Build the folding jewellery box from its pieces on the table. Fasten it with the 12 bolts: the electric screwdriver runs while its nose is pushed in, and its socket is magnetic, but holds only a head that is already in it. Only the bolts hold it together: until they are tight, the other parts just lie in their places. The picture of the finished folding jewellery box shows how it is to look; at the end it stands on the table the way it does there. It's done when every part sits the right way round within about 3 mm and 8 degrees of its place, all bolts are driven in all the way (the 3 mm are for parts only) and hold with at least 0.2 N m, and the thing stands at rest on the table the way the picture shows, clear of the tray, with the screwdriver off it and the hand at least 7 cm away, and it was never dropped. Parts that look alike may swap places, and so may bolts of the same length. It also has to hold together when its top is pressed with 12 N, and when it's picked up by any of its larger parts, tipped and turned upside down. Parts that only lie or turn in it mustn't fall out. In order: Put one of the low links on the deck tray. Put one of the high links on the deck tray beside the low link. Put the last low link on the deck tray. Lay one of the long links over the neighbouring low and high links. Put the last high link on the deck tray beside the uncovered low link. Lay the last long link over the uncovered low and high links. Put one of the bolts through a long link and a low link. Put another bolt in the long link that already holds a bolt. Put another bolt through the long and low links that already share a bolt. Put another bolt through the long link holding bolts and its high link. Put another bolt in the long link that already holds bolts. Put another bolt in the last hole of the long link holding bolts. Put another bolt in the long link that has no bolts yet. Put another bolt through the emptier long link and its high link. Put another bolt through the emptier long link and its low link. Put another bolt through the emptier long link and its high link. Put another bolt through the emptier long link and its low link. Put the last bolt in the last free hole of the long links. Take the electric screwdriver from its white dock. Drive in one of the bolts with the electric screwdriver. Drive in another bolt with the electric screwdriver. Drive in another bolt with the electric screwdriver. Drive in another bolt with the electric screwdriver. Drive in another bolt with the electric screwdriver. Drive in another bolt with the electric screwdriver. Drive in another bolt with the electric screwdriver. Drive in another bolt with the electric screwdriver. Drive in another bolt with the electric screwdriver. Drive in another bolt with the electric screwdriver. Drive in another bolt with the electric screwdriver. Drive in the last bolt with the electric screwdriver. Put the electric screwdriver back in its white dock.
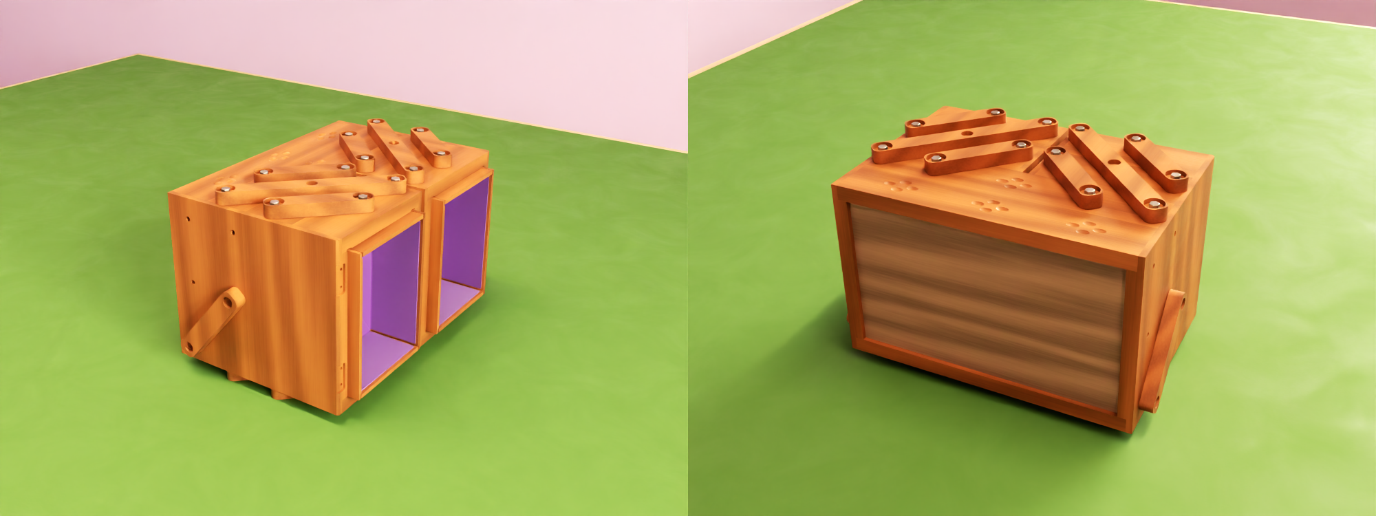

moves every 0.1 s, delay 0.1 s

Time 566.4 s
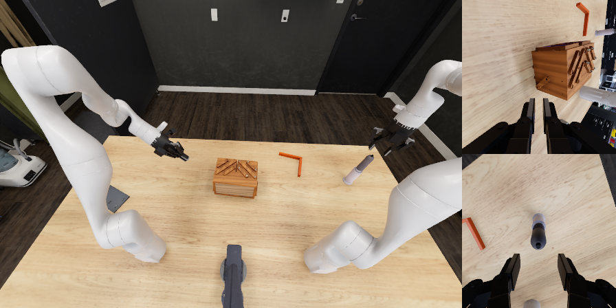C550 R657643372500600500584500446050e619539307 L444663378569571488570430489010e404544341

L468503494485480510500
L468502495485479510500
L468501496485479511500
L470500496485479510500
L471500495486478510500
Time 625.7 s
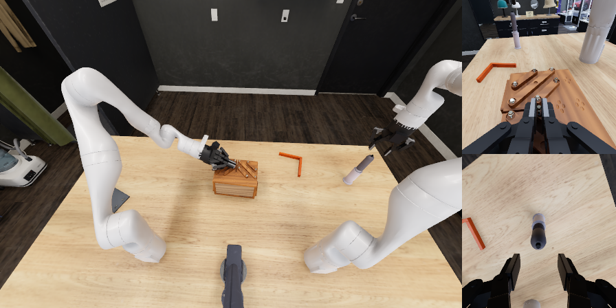C550 R657643372500600500584500446050e619539307 L502666370591535478476502403006e395570369

hold
L500501500
L500497500
hold
L499499500
L499502500
L500502500
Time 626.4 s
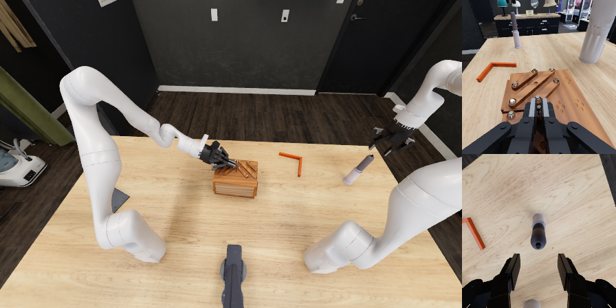C550 R657643372500600500584500446050e619539307 L502666370591536478476501403006e395569368

L501502499
L502502499
hold
L501501499
L500501500
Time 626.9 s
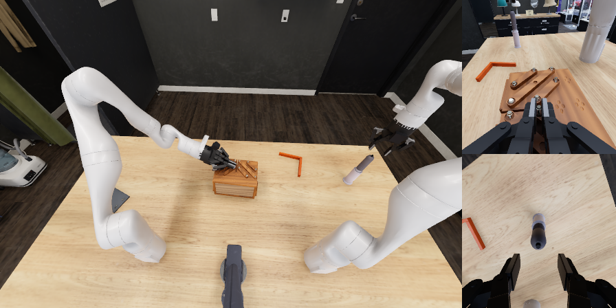C550 R657643372500600500584500446050e619539307 L502667370591536478476501403006e395569369

L500502500
hold
hold
hold
hold
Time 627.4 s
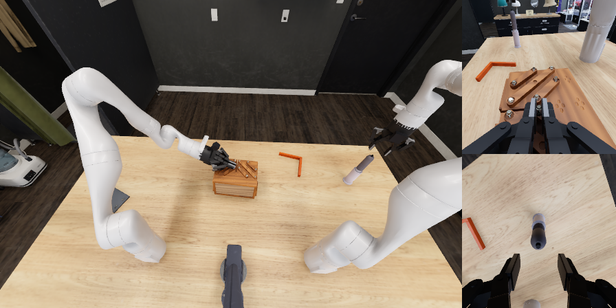C550 R657643372500600500584500446050e619539307 L502667370591536478476501403006e395570369

hold
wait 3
L500501500501500500504
hold
hold
hold
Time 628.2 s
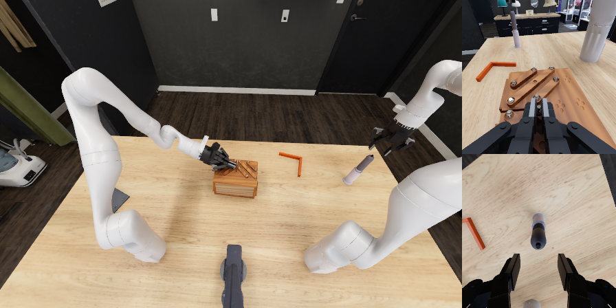C550 R657643372500600500584500446050e619539307 L502667370591536478476502403010e395570369

hold
hold
hold
hold
hold
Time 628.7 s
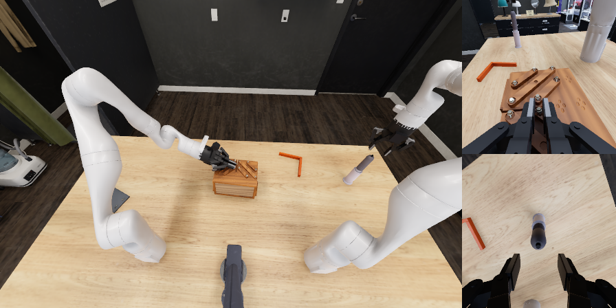C550 R657643372500600500584500446050e619539307 L502667370591536478476502403010e395570369

hold
hold
hold
hold
hold
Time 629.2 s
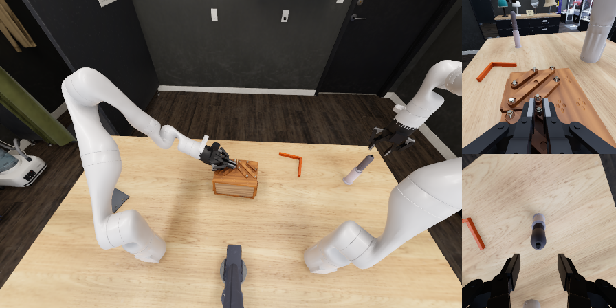C550 R657643372500600500584500446050e619539307 L502667370591536478476502403010e395570369

hold
hold
hold
hold
hold
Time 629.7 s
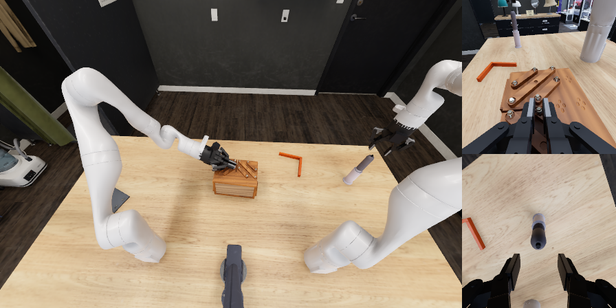C550 R657643372500600500584500446050e619539307 L502667370591536478476502403010e395570369

hold
hold
hold
hold
hold
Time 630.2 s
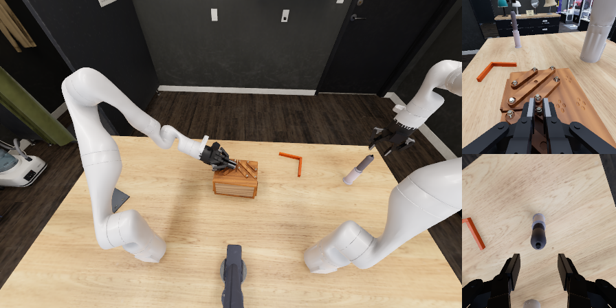C550 R657643372500600500584500446050e619539307 L502667370591536478476502403010e395570369

hold
L499499500
L497494500
L491488502
L479484507499500501500
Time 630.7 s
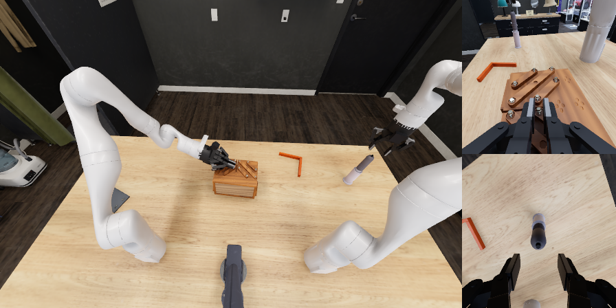C550 R657643372500600500584500446050e619539307 L501665370591536478476502403010e394567367

L466486512497499503500e496481480
L457492516495498506500
L453498516493497509500
L448502515491495512500
L447503511489494514500
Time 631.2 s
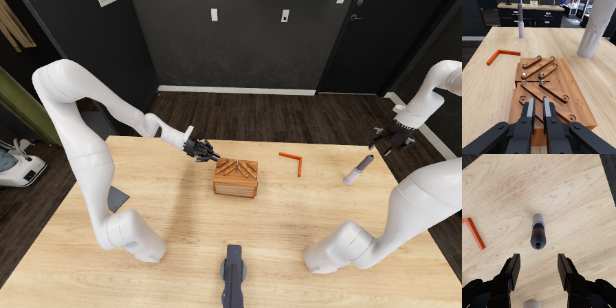C550 R657643372500600500584500446050e619539307 L478661378587546479482490402010e392558356

L447503509488493515500
L448503506488492516500
L447503502489491516500
L446502499490491516500
L444502497490490516500
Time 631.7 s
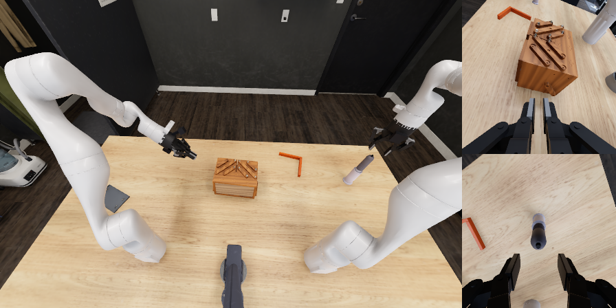C550 R657643372500600500584500446050e619539307 L450662380575564481503468405010e394550346

L444502495490489516500
L445502492491489516500e509488484
L446502490492488516500
L448503486492488516500
L448505483492487516500
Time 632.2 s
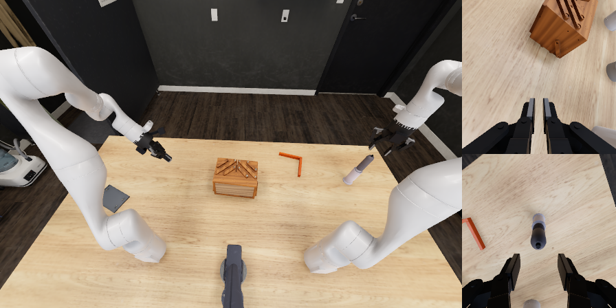C550 R657643372500600500584500446050e619539307 L421664376558580484534459416010e397544337

L449506483493487515500
L448508483494486515500
L449510481495486516500
L451512478496486516500
L455514475497486515500
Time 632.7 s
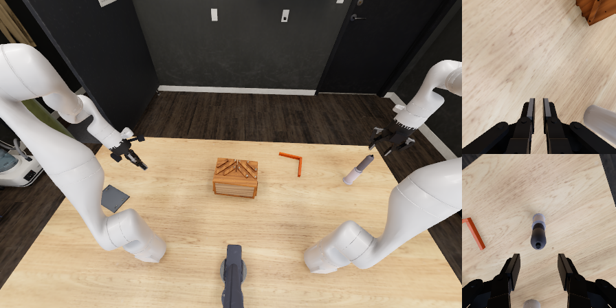C550 R657643372500600500584500446050e619539307 L395668366538592488564464432010e399540330

L458516472497485515500
L460518469498484515500
L462522467498484515500
L465527466499485514500
L469531467500487513500
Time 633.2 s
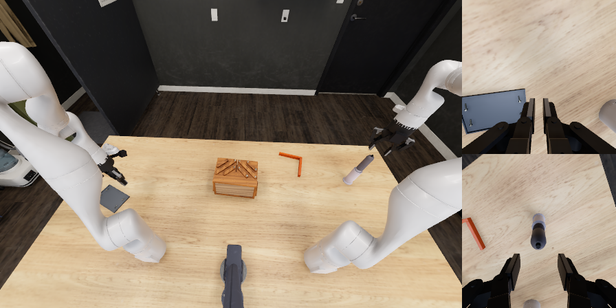C550 R657643372500600500584500446050e619539307 L374679350517598492588481456010e399538326

L471532467500489510500
L473529470500492508500
L478524475500495505500
L484518482
L491513490
